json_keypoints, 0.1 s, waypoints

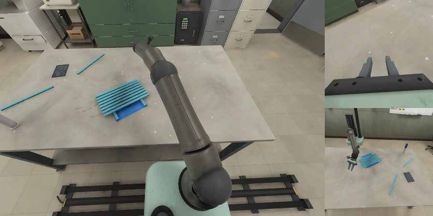R 836 192 126, 63 -32 -71, -46 -89 -1, 34. Base. Camera 5 148 670, 57 -1 -82, -2 -100 0
{"arm": {"points": [760.5, 230.5, 210.7, 848.4, 216.0, 125.9, 823.3, 167.8, 125.6]}, "base": [0.0, 0.0, 0.000]}

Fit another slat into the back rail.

{"arm": {"points": [759.7, 230.5, 210.9, 847.6, 216.0, 126.1, 822.6, 167.7, 125.9]}, "base": [-0.9, 34.4, 0.000]}
